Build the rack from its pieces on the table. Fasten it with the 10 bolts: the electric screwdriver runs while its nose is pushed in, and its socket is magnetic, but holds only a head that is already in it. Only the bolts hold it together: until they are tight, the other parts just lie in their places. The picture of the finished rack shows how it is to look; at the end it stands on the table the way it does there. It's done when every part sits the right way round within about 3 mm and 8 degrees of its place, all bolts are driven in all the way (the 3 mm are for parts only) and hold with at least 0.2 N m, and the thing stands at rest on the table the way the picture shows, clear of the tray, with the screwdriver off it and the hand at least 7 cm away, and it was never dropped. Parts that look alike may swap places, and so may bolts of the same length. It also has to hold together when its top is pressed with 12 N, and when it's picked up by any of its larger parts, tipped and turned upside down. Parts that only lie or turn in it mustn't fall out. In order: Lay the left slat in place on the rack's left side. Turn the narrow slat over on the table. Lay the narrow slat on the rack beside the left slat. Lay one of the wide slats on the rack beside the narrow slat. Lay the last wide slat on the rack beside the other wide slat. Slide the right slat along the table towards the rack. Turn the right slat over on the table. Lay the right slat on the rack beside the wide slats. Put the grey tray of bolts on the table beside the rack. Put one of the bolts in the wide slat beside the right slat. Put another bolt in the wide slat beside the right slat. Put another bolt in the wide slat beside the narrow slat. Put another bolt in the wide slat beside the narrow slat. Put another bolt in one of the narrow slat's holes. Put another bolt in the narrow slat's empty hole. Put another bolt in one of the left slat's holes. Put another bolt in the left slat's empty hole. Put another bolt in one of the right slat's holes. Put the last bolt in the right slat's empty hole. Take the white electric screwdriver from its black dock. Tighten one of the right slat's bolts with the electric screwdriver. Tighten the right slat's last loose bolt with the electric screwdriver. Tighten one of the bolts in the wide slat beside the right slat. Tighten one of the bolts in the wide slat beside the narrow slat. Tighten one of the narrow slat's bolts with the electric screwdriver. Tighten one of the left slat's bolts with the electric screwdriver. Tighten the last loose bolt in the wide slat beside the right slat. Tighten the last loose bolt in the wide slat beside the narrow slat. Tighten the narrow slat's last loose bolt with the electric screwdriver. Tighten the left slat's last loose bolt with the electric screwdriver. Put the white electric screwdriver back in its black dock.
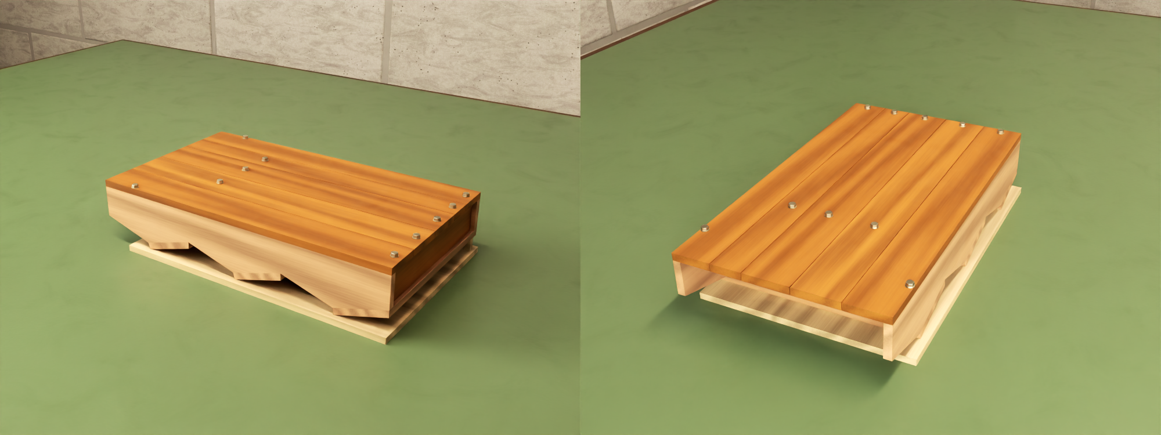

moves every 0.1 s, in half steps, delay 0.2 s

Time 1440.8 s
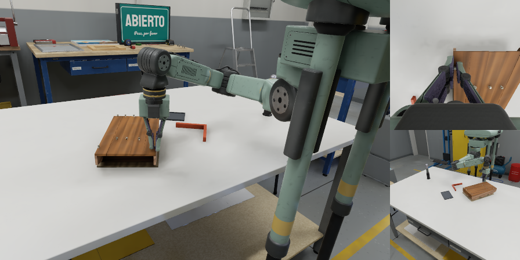C523 R474590435500600500400500492005e532556499

hold
hold
hold
hold
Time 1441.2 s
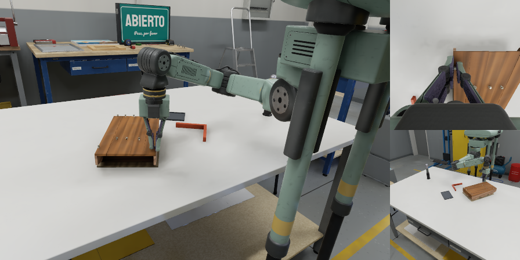C523 R474590435500600500400500492005e532556499

hold
hold
hold
hold
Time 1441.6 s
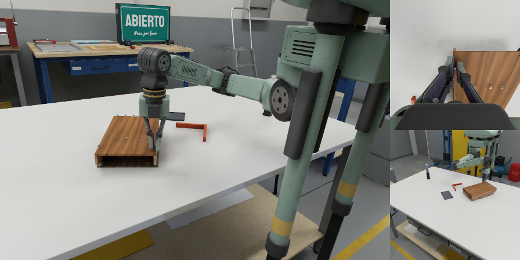C523 R474590435500600500400500492005e532556499

hold
hold
hold
hold
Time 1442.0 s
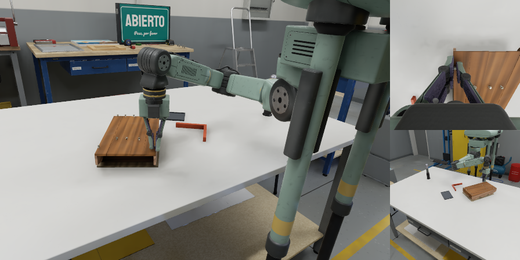C523 R474590435500600500400500492005e532556499

hold
hold
hold
hold
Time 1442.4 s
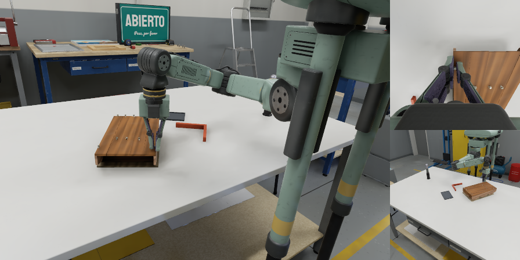C523 R474590435500600500400500492005e532556499

hold
hold
hold
hold
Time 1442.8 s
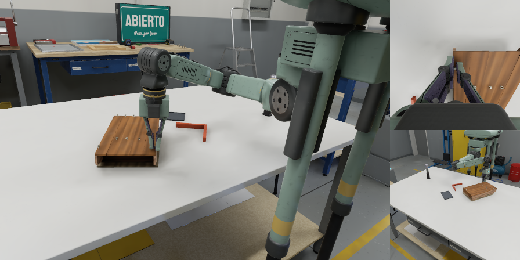C523 R474590435500600500400500492005e532556499

hold
hold
hold
hold
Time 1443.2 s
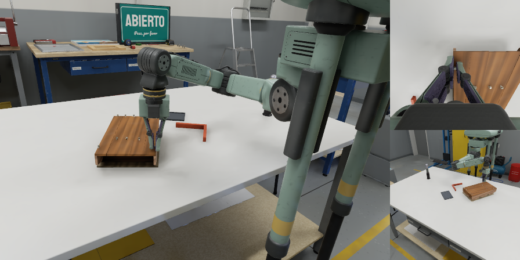C523 R474590435500600500400500492005e532556499

hold
hold
hold
hold
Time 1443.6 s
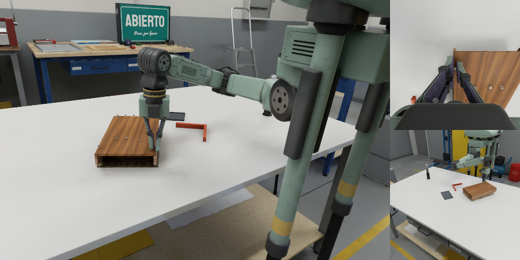C523 R474590435500600500400500492005e532556499

hold
hold
hold
hold
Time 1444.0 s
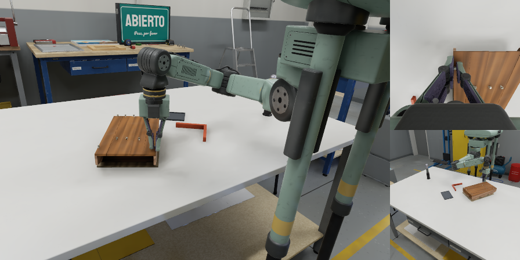C523 R474590435500600500400500492005e532556499

hold
hold
hold
hold
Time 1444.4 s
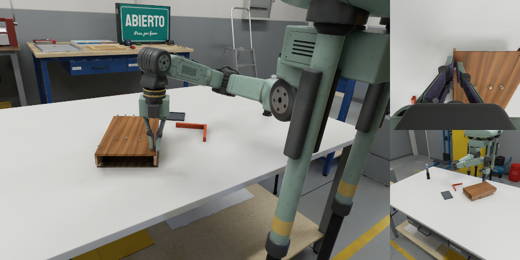C523 R474590435500600500400500492005e532556499

hold
hold
hold
hold
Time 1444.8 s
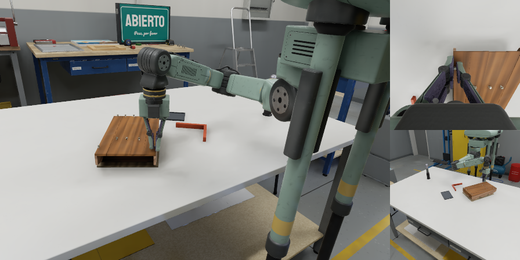C523 R474590435500600500400500492005e532556499

hold
hold
hold
hold
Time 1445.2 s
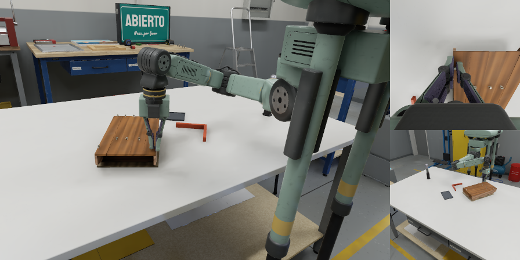C523 R474590435500600500400500492005e532556499

hold
hold
hold
hold
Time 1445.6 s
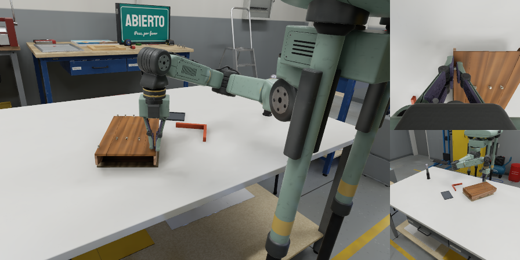C523 R474590435500600500400500492005e532556499

hold
hold
hold
hold
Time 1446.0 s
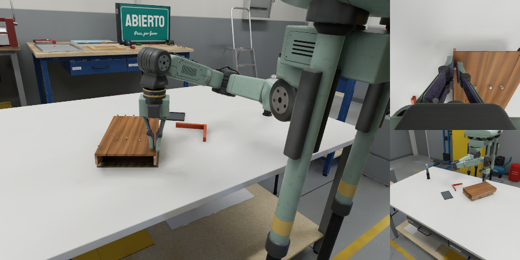C523 R474590435500600500400500492005e532556499

hold
hold
hold
hold
